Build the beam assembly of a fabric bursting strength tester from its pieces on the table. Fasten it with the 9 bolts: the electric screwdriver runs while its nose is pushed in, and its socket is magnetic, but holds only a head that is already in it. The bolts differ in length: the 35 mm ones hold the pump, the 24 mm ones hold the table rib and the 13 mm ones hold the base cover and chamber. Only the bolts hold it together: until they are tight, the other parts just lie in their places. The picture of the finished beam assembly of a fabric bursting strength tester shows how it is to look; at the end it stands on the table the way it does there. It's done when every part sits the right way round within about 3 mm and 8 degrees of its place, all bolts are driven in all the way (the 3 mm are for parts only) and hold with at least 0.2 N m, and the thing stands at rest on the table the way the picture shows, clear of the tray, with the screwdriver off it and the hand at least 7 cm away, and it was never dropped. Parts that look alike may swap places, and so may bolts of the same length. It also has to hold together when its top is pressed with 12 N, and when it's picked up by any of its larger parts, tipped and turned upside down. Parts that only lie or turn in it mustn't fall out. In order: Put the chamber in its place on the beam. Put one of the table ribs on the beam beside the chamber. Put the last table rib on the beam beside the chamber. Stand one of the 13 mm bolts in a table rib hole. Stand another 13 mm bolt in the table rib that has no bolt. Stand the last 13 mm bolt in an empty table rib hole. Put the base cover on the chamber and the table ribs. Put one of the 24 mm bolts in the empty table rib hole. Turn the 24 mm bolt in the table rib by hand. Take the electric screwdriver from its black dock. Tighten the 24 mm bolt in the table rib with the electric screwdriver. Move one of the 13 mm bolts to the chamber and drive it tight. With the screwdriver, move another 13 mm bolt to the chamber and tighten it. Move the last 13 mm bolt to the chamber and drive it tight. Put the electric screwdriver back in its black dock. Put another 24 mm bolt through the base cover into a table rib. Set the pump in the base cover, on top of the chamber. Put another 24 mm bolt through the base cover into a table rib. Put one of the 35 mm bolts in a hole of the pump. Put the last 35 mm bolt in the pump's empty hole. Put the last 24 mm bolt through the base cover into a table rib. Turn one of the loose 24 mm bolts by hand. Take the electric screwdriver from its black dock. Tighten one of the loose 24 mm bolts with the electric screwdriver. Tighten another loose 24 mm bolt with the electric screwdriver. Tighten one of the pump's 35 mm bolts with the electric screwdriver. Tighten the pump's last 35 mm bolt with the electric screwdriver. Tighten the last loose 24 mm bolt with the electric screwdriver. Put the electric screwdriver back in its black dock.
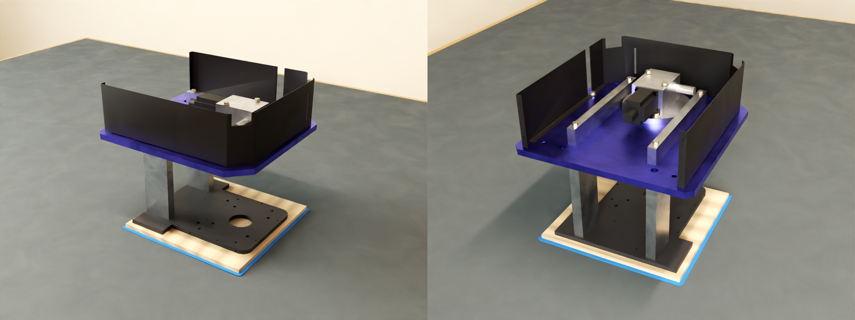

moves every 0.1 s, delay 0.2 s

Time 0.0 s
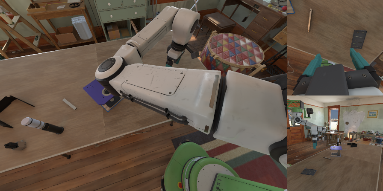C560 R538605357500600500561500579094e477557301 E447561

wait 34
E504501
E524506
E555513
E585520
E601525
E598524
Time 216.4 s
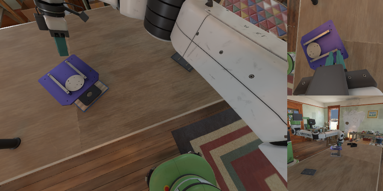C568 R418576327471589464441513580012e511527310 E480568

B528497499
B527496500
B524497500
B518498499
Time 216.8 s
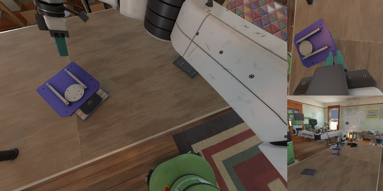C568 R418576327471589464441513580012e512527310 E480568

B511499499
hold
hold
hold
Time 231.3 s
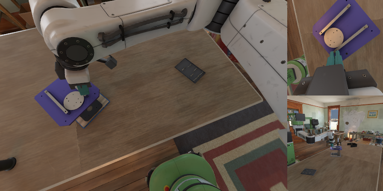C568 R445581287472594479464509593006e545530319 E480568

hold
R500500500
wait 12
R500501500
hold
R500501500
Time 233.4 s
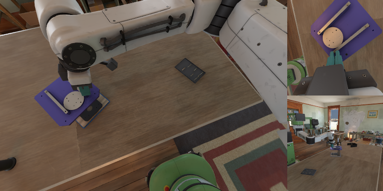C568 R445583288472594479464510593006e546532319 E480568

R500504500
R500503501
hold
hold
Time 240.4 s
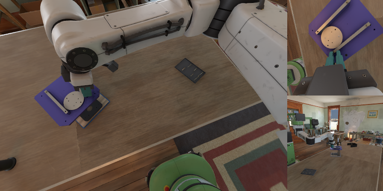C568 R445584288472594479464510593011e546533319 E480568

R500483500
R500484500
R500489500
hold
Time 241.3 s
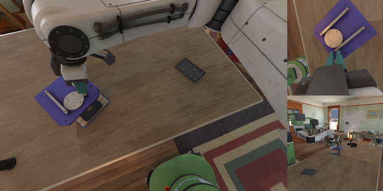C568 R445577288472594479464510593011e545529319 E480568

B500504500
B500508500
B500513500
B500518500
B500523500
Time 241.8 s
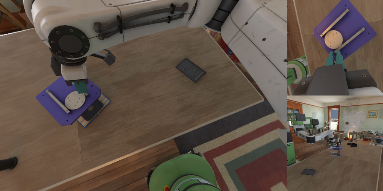C568 R445577288472594479464510593011e545529319 E480568

B500527500
B500532500
B500536500
B500540501
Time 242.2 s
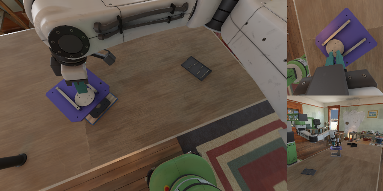C568 R445577288472594479464510593011e543529318 E480568

B500543501
B500547500
B500551500
B500553500
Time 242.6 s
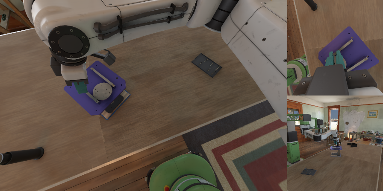C568 R445577288472594479464510593011e543529318 E480568

B500555501
B500558501
B500560500
B500561500
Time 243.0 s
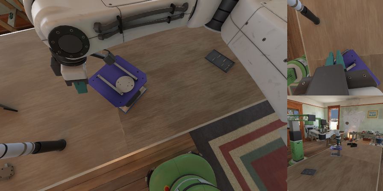C568 R445577288472594479464510593011e542529318 E480568

B500563501
B500564501
B500564500
B500564500
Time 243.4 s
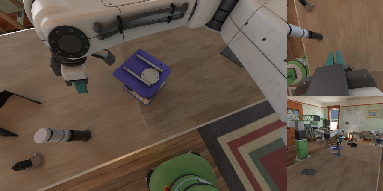C568 R445577288472594479464510593011e545529319 E480568

B499564501
B499563501
B500562500
B500561500
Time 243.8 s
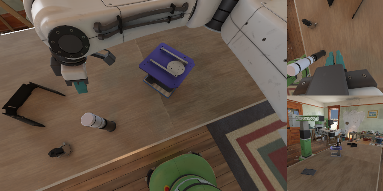C568 R445577288472594479464510593011e542529318 E480568

B500560500
B500558501
B500555501
B500552500
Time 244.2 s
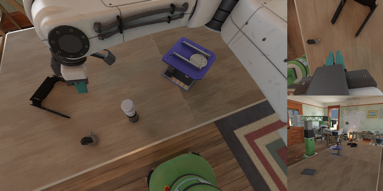C568 R445577288472594479464510593011e542529318 E480568

B500549500
B500546500
B500542500
B500538501
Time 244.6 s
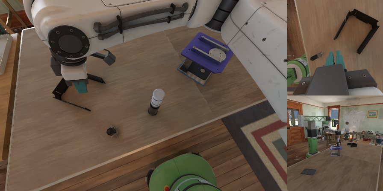C568 R445577288472594479464510593011e543529318 E480568

B500535501
B500531500
B500526500
B500521500
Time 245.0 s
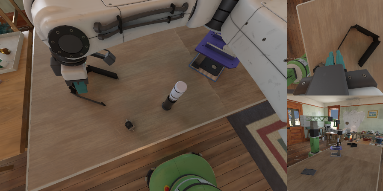C568 R445577288472594479464510593011e544529319 E480568

B500517500
B500512500
B500507500
hold
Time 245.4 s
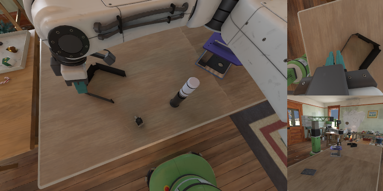C568 R445577288472594479464510593011e545529319 E480568

hold
hold
hold
hold
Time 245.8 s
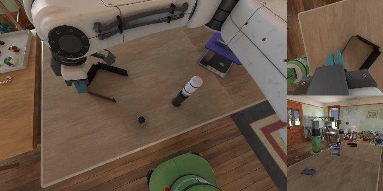C568 R445577288472594479464510593011e545529319 E480568

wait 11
R499502501500501500515
R498505503500502499500
R497511506500506496500
R495516509501513492500
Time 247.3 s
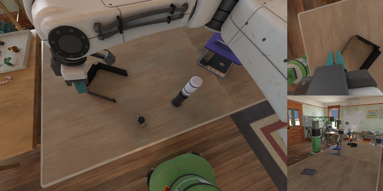C568 R445578289472594480465510593011e545529319 E480568

R492521511502520488500
R491526514504526485500
R490529515505529484500e465496493
R490530513506529486500
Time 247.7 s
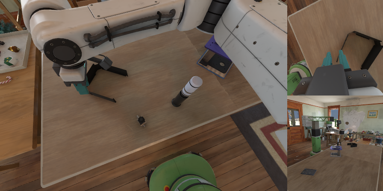C568 R442585293481597486488512599026e535529318 E480568

R491528510506524489500
R493524507505516493500
R496517504503509496500
R499511501
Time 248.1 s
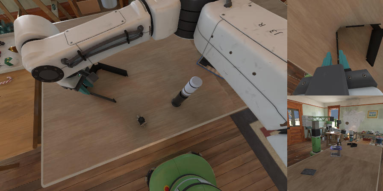C568 R437599298499600499529502596026e523531314 E480568

R501508500
R501506500
R500503500
hold
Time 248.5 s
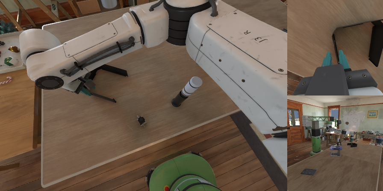C568 R437603299500600500532500595026e522534313 E480568

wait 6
R500500500
hold
hold
hold
hold
R500503500
R500509501e499501500
R500517500
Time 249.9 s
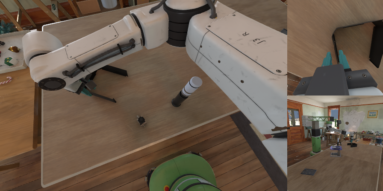C568 R437604299500600500532500595026e522534313 E480568

R500522499
R500523500
R501521501
R501515500
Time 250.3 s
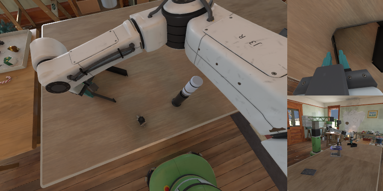C568 R437611299500600500532500595026e521538312 E480568

R500509499
R500504500
hold
hold
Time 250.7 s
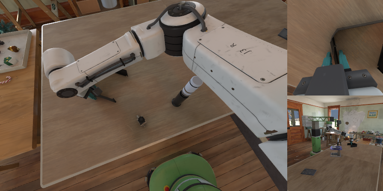C568 R437617299500600500532500595026e521540311 E480568

R500499499500500500474
hold
hold
R500500500
hold
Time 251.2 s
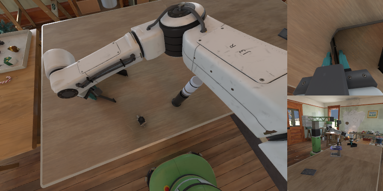C568 R437617299500600500532500595019e521540311 E480568

hold
hold
hold
hold
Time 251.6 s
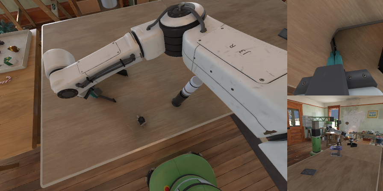C568 R437617299500600500532500595004e521540311 E480568

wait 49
R501498500
R501493501
R503485502500501500500e503489503
R509475504501503500500
R516469507501506500500
R524470513500514500500
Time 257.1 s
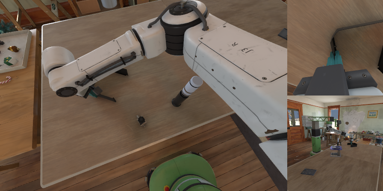C568 R438613299500600500533500594004e523537313 E480568

R527473519500520500500e529486511
R527479523500525499500
R526484525500527499500
R527486527501528500500
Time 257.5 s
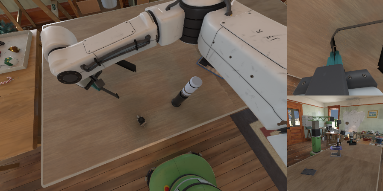C568 R448601306500600500554500584004e535532317 E480568

R528488527501528500500e529493505
R530489527500528499500
R532489528500528499500
R535488528501528500500
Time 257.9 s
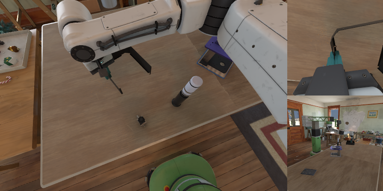C568 R460595317500600500584500555004e548529319 E480568

R538489528501528500500e536494499
R540490528500528500500
R542491528500527499500e536494496
R544493527500527499500
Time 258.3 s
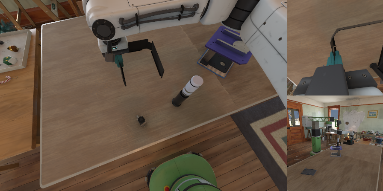C568 R476591329500600500599500515004e564529319 E480568

R545492526500527500500e537495493
R546493525500527500500
R547492525500526499500
R548492525500525499500e533495489
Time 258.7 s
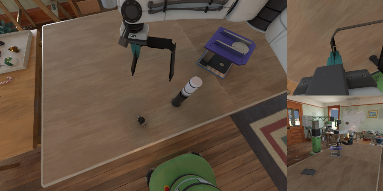C568 R495588341499600500597500474004e580527316 E480568

R550492524500525499500
R551491523500525499500
R551491521500525499500e530494486
R552492520500524500500
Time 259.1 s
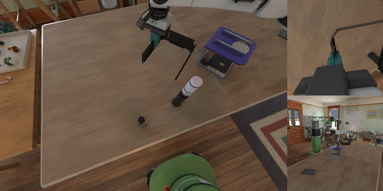C568 R519584353500600500577500436004e594526311 E480568

R553492518500524500500e528495484
R554492516500524499500
R553493513500524499500
R553493511500524499500e523495482
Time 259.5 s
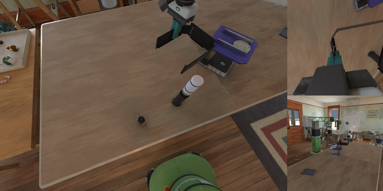C568 R538580360500600500553500415004e606522304 E480568

R553492510500525499500
R552492510500525500500e520494484
R551494508500524500500
R552490506500524500500
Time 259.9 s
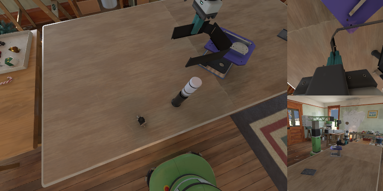C568 R561580365500600500518500402004e616523296 E480568

R553490504500525500500e516493483
R555493503499525500500
R555495502499525500500
R554499499500525500500e514499484
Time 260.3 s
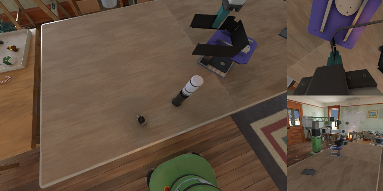C568 R584576368500600501481500402004e623521289 E480568

R553499498500524499500
R552502499500520499500
R546507502500516500500e505502494
R534517501500510500500
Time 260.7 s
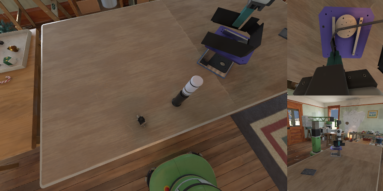C568 R607574367500600500448500415004e628520283 E480568

R521519500500504500500
R510514500
R503510499
R500506500
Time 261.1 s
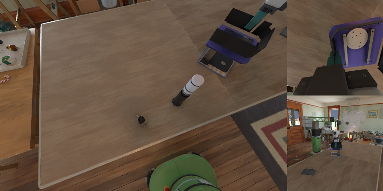C568 R621579368500600501437500422004e629522282 E480568

R500503500
hold
R499499500499501500500
hold
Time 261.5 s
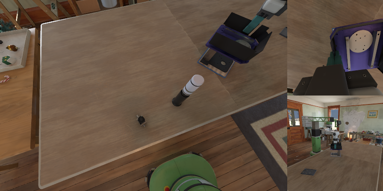C568 R621582368500600501437500422004e629523282 E480568

hold
R500499499
hold
hold
R500500500500500501500
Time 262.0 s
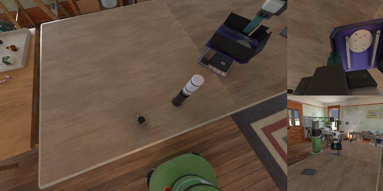C568 R621582368500600500437500423004e628523282 E480568

hold
hold
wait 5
R499501500499499500500
R499503500
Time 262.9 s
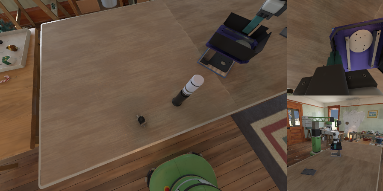C568 R621582368499600500437500423004e629523282 E480568

R499504499
R499503499
hold
R500502500
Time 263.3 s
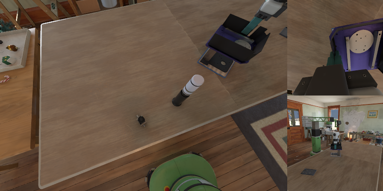C568 R621584368500600500437499422004e628524282 E480568

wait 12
R499502500500500501515
hold
hold
hold
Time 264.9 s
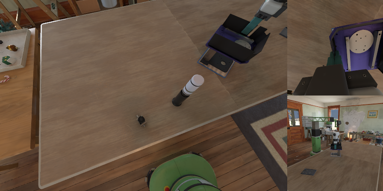C568 R621584368499600499437499422008e628524282 E480568

R500501500500500500500
hold
hold
hold
hold
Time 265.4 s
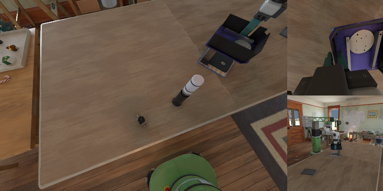C568 R621584368499600499437499422019e628525282 E480568

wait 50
R500499499
R501496500
R501491500
R500483500
R500475500
R501470501
